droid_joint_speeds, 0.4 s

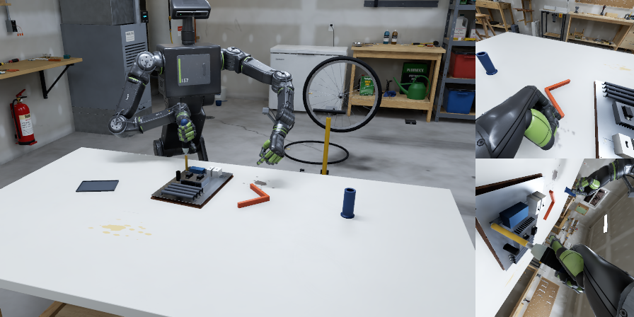R joints 19 32 -57 127 -40 -86 -12, 458 -189 926, 60 -75 -25, 77 63 -4, 0, tips 65 96 78, 21 31 70, 5 29 60, -11 28 55, -27 37 70. L joints 74 30 -95 57 119 -31 13, 638 96 857, -17 -61 -77, -98 15 10, 0, tips 21 -44 80, 17 -47 124, 6 -44 74, -10 -40 66, -22 -38 60. Torso joints 425. Base. Camera 2036 -596 1476, -86 37 -36, 39 92 0

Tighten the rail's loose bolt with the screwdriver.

[-0.01, 0.01, 0.00, -0.03, 0.00, 0.03, 0.03, 0.99, 0.000, 0.000, 0.000, 0.000, 0.000, 0.000, 0.000, 0.000, 0.000, 0.000, 0.000, 0.000, 0.000, 0.000, 0.000, 0.00, -0.01, 0.00, -0.01, 0.00, 0.00, -0.01, 1.00, 0.000, 0.000, 0.000, 0.000, 0.000, 0.000, 0.000, 0.000, 0.000, 0.000, 0.000, 0.000, 0.000, 0.000, 0.000, 0.000, 0.000, 0.000, 0.000]
